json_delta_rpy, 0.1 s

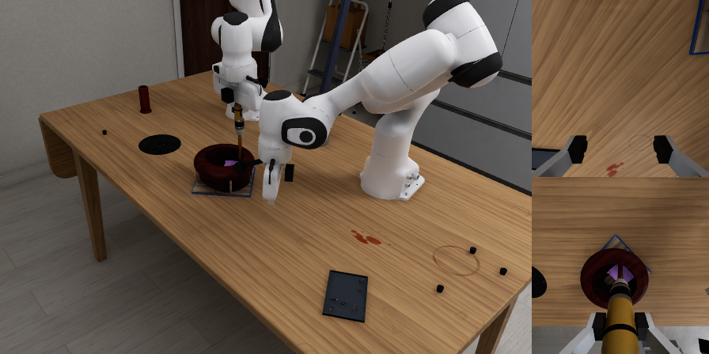R 382 20 237, -4 0 -100, 0 100 0, 30. L 467 276 114, 0 0 -100, -76 -66 0, 71. Camera 1236 1090 859, -57 -63 -53, -75 66 3

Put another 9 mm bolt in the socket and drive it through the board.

{"right": {"position": {"x": 0.0, "y": 0.0, "z": 0.6}, "grip": 0.00}}
